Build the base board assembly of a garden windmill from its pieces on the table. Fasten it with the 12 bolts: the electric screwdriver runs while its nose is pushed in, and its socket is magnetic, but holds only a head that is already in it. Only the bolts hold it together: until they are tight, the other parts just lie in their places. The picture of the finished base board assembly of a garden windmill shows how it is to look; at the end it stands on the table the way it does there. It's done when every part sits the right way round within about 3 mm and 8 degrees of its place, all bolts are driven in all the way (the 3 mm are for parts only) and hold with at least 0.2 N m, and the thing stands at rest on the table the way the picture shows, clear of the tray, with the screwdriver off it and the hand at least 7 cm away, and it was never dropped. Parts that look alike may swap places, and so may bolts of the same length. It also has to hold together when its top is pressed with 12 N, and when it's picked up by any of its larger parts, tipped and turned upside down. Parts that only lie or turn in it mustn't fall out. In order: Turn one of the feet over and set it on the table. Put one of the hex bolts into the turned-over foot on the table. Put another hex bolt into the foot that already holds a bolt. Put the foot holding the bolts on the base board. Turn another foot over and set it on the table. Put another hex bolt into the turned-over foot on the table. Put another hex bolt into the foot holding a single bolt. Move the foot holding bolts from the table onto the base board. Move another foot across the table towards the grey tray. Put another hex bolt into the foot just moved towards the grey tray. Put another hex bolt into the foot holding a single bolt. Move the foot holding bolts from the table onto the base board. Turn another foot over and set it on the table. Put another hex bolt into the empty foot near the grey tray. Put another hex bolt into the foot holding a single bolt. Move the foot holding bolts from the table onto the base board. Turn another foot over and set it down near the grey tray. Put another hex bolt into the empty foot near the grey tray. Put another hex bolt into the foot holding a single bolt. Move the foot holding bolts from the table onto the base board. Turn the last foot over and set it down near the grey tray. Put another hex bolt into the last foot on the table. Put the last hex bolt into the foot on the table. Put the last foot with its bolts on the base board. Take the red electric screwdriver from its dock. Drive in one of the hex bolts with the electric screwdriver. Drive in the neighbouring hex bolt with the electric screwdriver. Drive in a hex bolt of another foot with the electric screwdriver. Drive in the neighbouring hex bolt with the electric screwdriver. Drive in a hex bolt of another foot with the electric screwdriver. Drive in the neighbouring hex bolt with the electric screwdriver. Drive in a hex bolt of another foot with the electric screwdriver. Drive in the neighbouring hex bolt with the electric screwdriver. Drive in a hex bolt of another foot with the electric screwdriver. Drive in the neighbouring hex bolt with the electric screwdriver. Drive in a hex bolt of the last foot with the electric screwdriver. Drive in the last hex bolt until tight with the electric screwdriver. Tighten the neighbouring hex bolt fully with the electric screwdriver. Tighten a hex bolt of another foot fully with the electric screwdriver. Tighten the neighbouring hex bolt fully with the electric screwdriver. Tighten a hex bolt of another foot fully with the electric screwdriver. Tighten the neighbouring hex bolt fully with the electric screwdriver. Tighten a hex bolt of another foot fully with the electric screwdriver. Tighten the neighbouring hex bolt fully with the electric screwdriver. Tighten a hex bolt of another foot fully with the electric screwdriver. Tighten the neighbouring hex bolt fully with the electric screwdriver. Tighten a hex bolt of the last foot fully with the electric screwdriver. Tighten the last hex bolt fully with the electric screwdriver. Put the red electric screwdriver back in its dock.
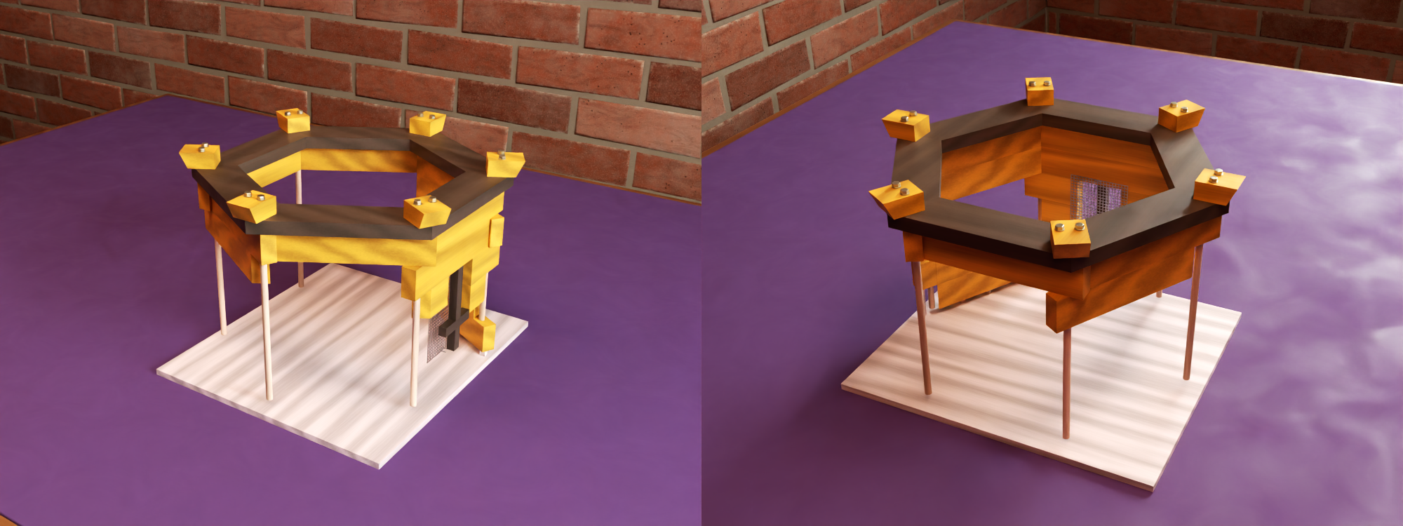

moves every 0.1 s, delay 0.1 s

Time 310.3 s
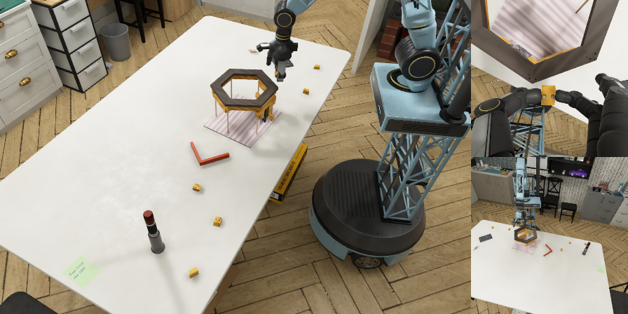C547 R547727582499600505499495600019t500476657i530594676m500518660r470594676e623573560

R495508483
R498508493m500494497
R500504498499500500500
hold
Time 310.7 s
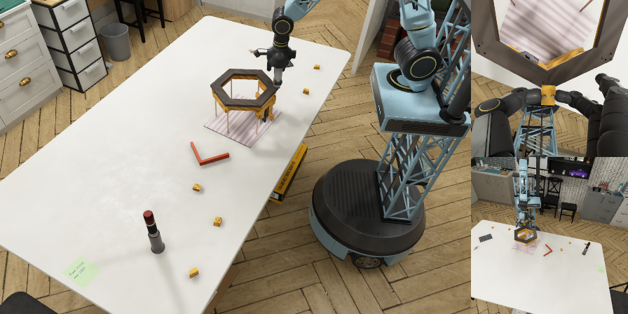C547 R545730576500600505507495600019t500475657i530594676m500518660r470594676e620574556

hold
hold
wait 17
R500501500
R500505500
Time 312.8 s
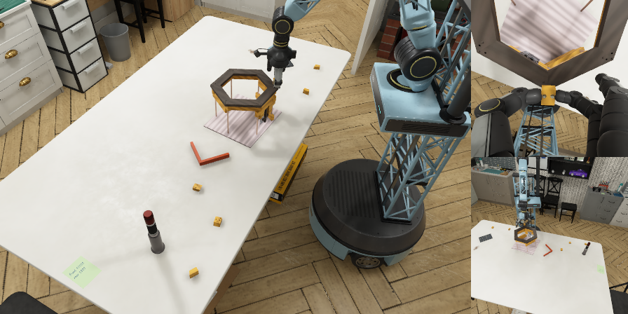C547 R545730576500600505507495600019t500475657i530594676m500518660r470594676e620574556

R501510500500499501500
R501511500
R501509500
R500507500
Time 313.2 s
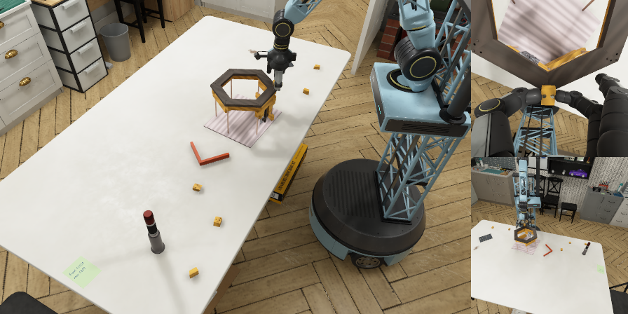C547 R545734576499600505506495600019t500475657i530594676m500518660r470594676e618576557

R500505500
R500504500
hold
R499501500
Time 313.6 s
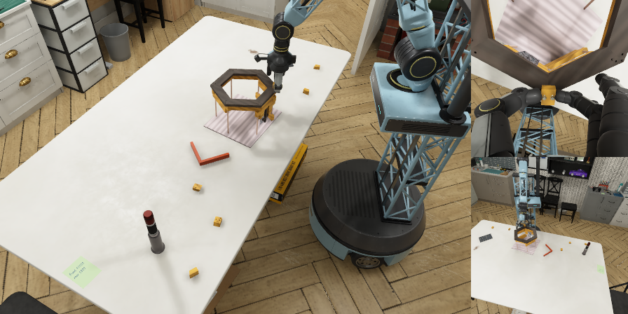C547 R545736576499600505506495600019t500475657i530594676m500518660r470594676e616576557

hold
R500500500
hold
Rt500504499m500495498
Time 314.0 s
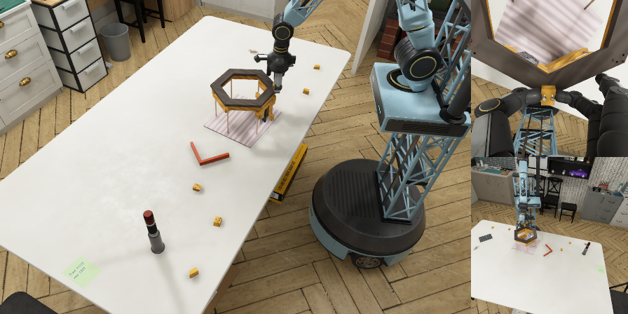C547 R545736576499600505506495600017t500476657i530594676m500516659r470594676e616576557

hold
hold
hold
Rt500503499m500495498
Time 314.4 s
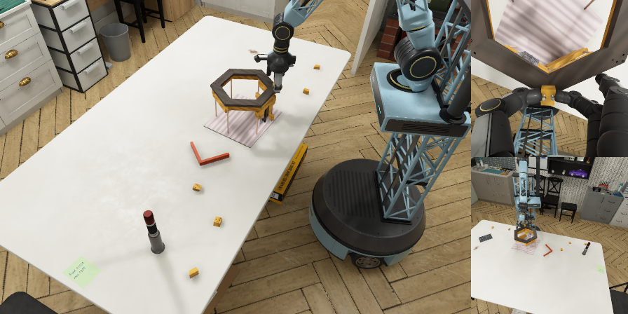C547 R545736576499600505506495600017t500477657i530594676m500517659r470594676e616576557

Rt500501499m500498499
Rt500499500m500501500
hold
Rt500499500m500501500
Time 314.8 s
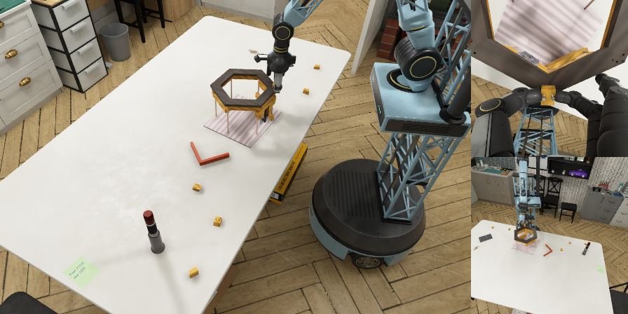C547 R545736576499600505506495600017t500476657i530594676m500517660r470594676e616576557

Rt500498500m500501500
Rt500497500i500502499m500503500r500502499
Rt500494500i500509496m500508500r500509496
Ri500519490m500508500r500517491
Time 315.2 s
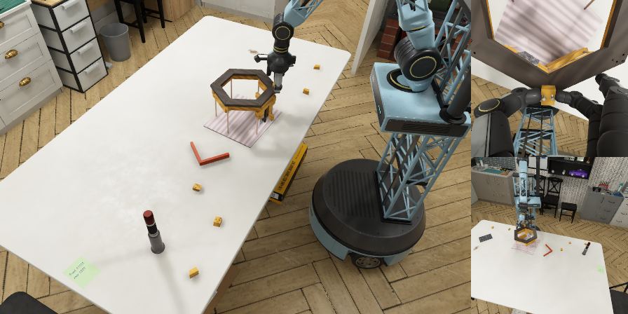C547 R545736576499600505506495600021t500474657i530594676m500519660r470595676e616576557

Rt500497500i500520488r500517490
Ri500517488m500503500r500516489
Ri500513490r500514489
Ri500509493m500501500r500511492
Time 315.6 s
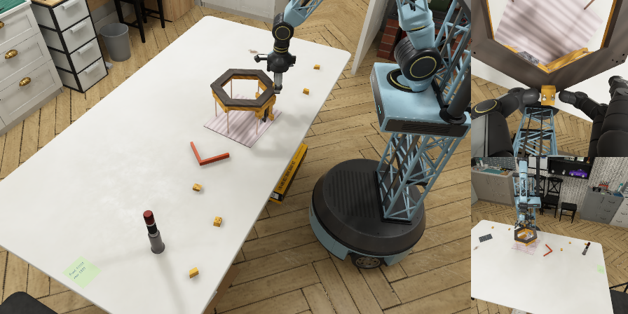C547 R545736576499600505506495600033t500470657i530615665m500526660r470613666e616576557

Rt500500501
Rr500503497
Ri500501499r500501499
Ri500501499
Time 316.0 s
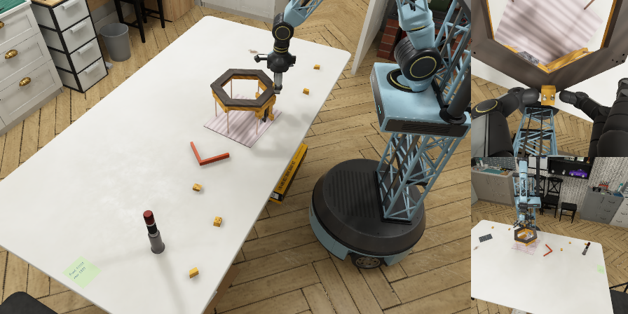C547 R545736576499600505506495600034t500470658i530624658m500527660r470624658e616576557

hold
hold
hold
hold
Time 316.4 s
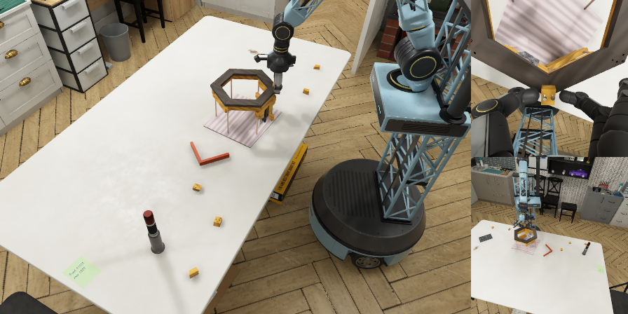C547 R545736576499600505506495600034t500470658i530624657m500527660r470625657e616576557

hold
Rt500501500
hold
hold
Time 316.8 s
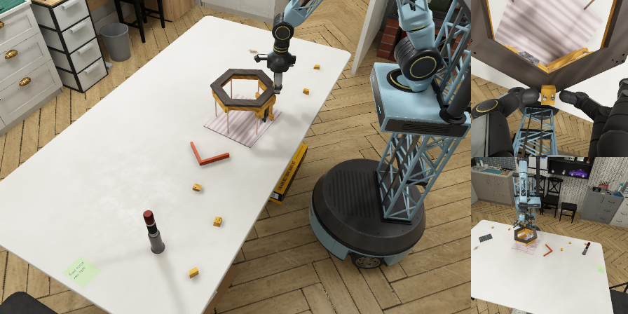C547 R545736576499600505506495600034t500470658i530625657m500527660r470625657e616576557

hold
hold
hold
hold
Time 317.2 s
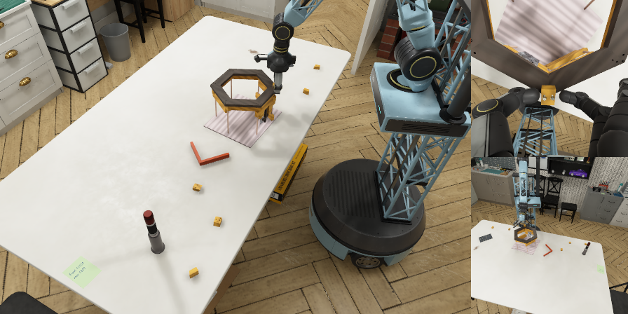C547 R545736576499600505506495600033t500471658i530625657m500527660r470625657e616576557

hold
hold
Rt500499500
hold
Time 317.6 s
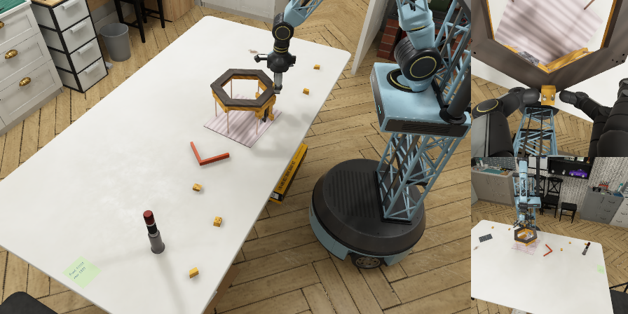C547 R545736576499600505506495600033t500471658i530625657m500527660r470625657e616576557

hold
hold
hold
hold
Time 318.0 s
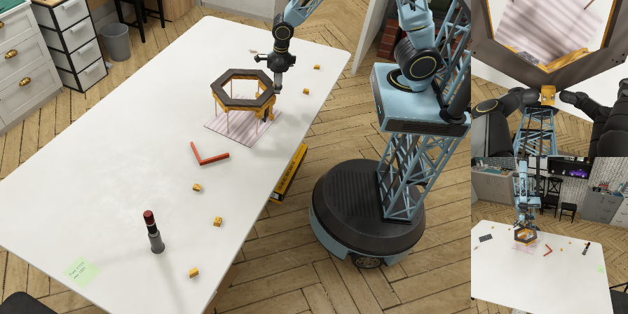C547 R545736576499600505506495600034t500470658i530625657m500527660r470625657e616576557

hold
hold
hold
hold
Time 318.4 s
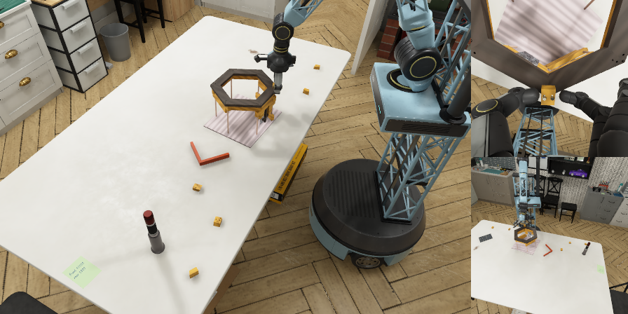C547 R545736576499600505506495600034t500470658i530625657m500527660r470625657e616576557

hold
hold
hold
hold
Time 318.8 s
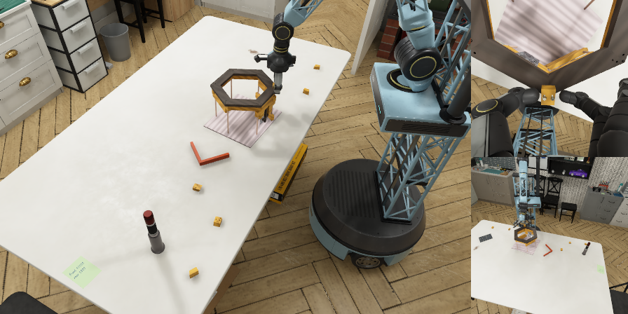C547 R545736576499600505506495600034t500470658i530625657m500527660r470625657e616576557

hold
hold
hold
hold
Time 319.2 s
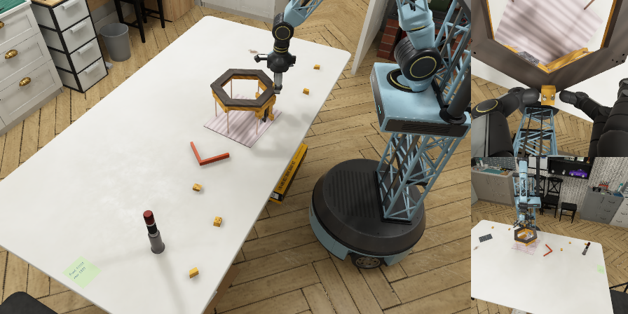C547 R545736576499600505506495600034t500470658i530625657m500527660r470625657e616576557

hold
hold
hold
hold
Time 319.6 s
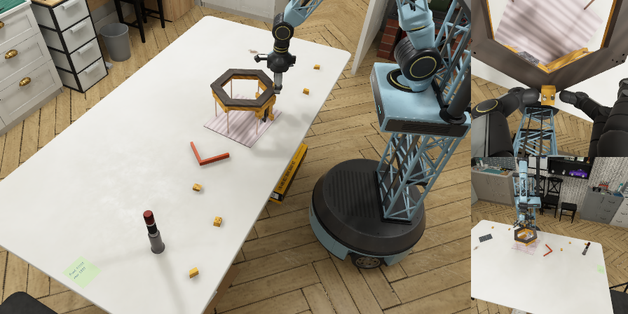C547 R545736576499600505506495600034t500470658i530625657m500527660r470625657e616576557

hold
hold
hold
hold
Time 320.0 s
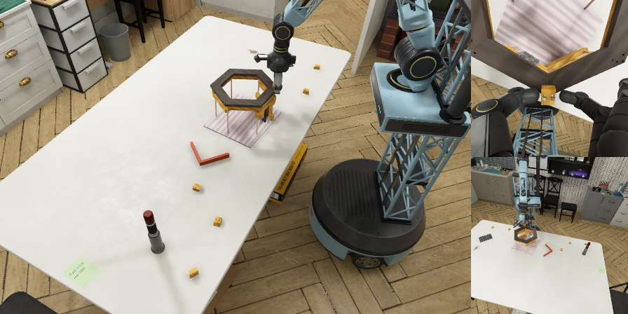C547 R545736576499600505506495600034t500470658i530625657m500527660r470625657e616576557

hold
hold
Rm500501500
R501495500t500499500
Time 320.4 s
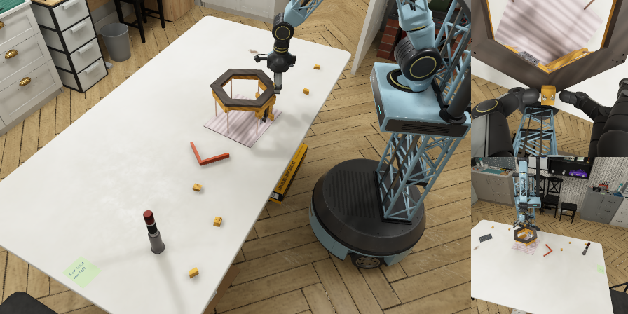C547 R545736576499600505506495600034t500470658i530625657m500527660r470625657e616576557

R503489501
R513488504500502500500
R526492507500504500500
R538499511500508500500
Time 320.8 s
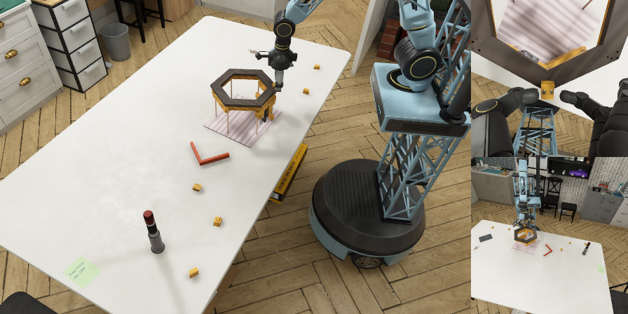C547 R547733576499600505507495600035t500470658i530625657m500528660r470625657e620574557

R545506514500511500500
R547512517500514499500
R545516521500516499500
R537519526500517499500
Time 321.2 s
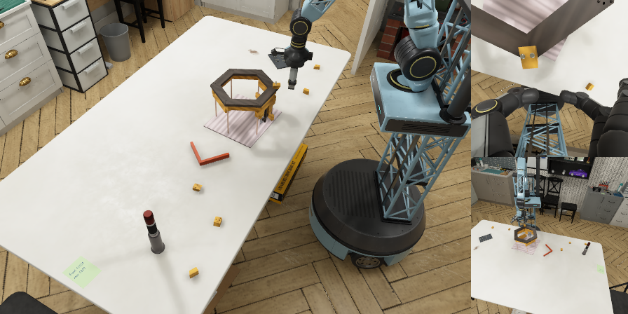C547 R565734582499600505522496597036t500469658i530625657m500528660r470625657e629571558

R529521533500517499500
R513522540500516499500
R500521544501515499500
R491519540501512499500
